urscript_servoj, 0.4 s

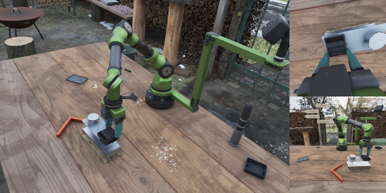R joints 21 46 67 93 -69 85 27, 412 175 125, 0 0 -100, 5 -100 0, 58. Camera 760 763 756, -53 -63 -56, -79 60 7
servoj([0.3667, 0.8082, 1.1734, 1.6271, -1.2118, 1.4849, 0.4763])
rq_move(99)

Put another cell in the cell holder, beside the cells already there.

servoj([0.3661, 0.8090, 1.1752, 1.6263, -1.2101, 1.4831, 0.4761])
rq_move(58)
